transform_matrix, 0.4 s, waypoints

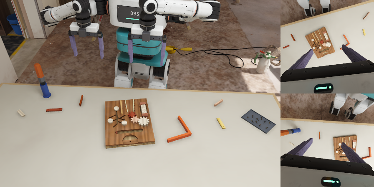R 404 -174 303, -1 -1 -100, -11 99 -1, 128. L 468 144 359, 1 0 -100, -11 99 0, 128. Base. Camera 1375 352 975, -73 -19 -66, -25 97 0
right matrix: -0.993 -0.114 -0.009 0.404 -0.114 0.993 -0.007 -0.174 0.009 -0.006 -1.000 0.303; gripper: 0.128
left matrix: -0.994 -0.111 0.008 0.468 -0.111 0.994 -0.004 0.144 -0.008 -0.005 -1.000 0.359; gripper: 0.128
base: 0.000 0.000 0.000

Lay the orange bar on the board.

right matrix: -0.995 -0.096 -0.002 0.401 -0.096 0.995 -0.003 -0.182 0.002 -0.003 -1.000 0.304
left matrix: -0.994 -0.112 0.007 0.470 -0.112 0.994 -0.001 0.136 -0.007 -0.002 -1.000 0.360
base: 0.000 0.000 0.173
